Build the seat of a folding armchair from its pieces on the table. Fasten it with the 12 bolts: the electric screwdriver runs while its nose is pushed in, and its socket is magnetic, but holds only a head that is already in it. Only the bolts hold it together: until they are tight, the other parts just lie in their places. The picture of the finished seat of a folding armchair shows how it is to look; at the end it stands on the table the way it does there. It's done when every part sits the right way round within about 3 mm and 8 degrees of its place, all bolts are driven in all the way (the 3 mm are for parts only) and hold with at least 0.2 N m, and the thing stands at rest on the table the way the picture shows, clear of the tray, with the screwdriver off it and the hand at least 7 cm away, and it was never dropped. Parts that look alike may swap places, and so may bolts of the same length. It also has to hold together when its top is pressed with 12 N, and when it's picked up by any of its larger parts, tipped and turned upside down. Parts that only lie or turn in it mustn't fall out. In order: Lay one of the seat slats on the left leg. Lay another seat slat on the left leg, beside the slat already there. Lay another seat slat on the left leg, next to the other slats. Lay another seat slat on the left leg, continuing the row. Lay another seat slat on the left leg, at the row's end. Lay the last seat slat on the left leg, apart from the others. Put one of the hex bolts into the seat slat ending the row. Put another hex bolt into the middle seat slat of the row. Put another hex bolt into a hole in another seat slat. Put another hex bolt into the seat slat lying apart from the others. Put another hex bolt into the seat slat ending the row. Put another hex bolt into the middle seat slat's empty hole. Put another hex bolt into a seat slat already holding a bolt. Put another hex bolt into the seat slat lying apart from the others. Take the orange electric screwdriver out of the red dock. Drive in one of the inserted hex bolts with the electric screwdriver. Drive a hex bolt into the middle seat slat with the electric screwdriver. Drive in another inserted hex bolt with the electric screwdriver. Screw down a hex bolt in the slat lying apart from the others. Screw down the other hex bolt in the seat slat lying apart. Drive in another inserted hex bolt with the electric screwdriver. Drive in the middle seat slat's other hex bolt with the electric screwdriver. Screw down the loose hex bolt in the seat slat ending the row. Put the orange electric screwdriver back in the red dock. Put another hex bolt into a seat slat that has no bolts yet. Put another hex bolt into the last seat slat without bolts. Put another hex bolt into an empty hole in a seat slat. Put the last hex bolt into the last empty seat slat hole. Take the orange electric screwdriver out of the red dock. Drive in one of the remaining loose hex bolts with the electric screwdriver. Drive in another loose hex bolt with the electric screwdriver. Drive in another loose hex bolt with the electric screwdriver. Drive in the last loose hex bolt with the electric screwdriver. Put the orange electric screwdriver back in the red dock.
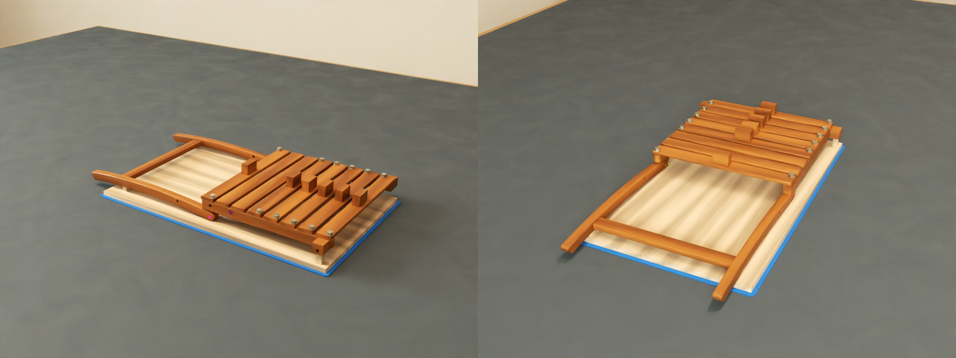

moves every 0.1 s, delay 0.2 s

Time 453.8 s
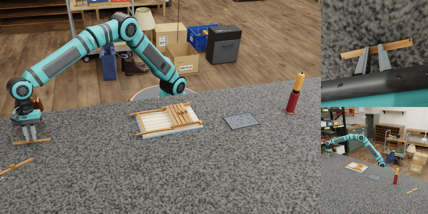C536 R365713479505597475402500481016

R541477511500489501500
R556486514500486500500
R560492515500484500500
R560495517500484499500
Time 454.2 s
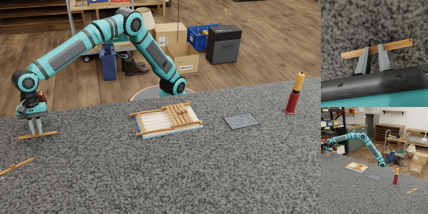C536 R379704482507597475405499469016

R561496517500483499500
R561496518500483500500
R561496517500483500500
R561495517500484500500
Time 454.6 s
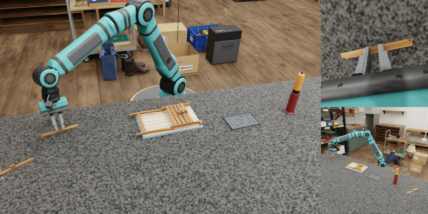C536 R399703487512597477412499452016

R561494516501484499500
R561494516501484500500
R561494516500483500500
R561495517500483500500
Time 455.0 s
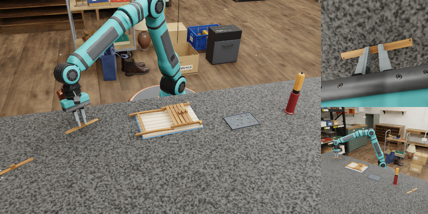C536 R424702493516597481426499433016

R561496517500483499500
R560497516500484499500
R560497517500484499500
R561496517500484500500
